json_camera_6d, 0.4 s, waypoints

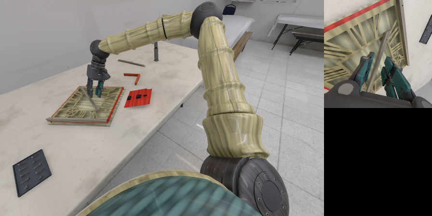R -379 -84 671, -35 86 39, -64 8 -76, 30. Base. Head -37 45. Camera 1262, 0 -71 -71
{"arm": {"position": [-0.379, -0.084, 0.671], "rotation": [0.683, 0.512, -0.521, -0.644, 0.084, -0.761], "gripper": 0.030}, "base": [0.000, 0.000, 0.000], "head": [-0.639, 0.784]}

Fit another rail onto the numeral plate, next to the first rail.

{"arm": {"position": [-0.394, -0.067, 0.655], "rotation": [0.680, 0.515, -0.522, -0.733, 0.442, -0.517], "gripper": 0.030}, "base": [0.000, 0.000, 0.000], "head": [-0.639, 0.784]}
